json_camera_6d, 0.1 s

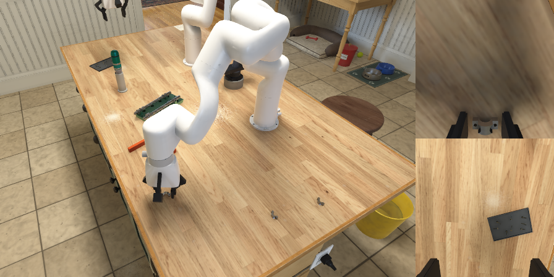R -480 -631 1489, 0 75 66, -82 38 -43, 89. L -137 169 941, 0 75 66, -100 -3 3, 38. Camera 771, 0 -76 -66
{"right": {"position": [-0.480, -0.631, 1.489], "rotation": [0.570, 0.539, -0.620, -0.821, 0.376, -0.429], "gripper": 0.089}, "left": {"position": [-0.137, 0.169, 0.941], "rotation": [-0.045, 0.660, -0.750, -0.999, -0.033, 0.031], "gripper": 0.038}}

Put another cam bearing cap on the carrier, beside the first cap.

{"right": {"position": [-0.480, -0.631, 1.489], "rotation": [0.570, 0.539, -0.620, -0.822, 0.376, -0.429], "gripper": 0.089}, "left": {"position": [-0.138, 0.169, 0.941], "rotation": [-0.046, 0.660, -0.750, -0.999, -0.034, 0.031], "gripper": 0.000}}
